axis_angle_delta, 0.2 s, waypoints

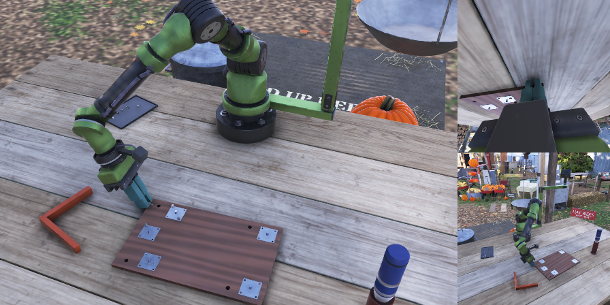R 378 -116 777, -3 41 -91, -100 -8 0, 6. Camera 966 331 1502, -72 -29 -64, -36 93 -1

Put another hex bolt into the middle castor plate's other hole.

position: 0.2 0.1 0.8; rotation: -0.92 0.05 -0.40 0.6; gripper: 0.7
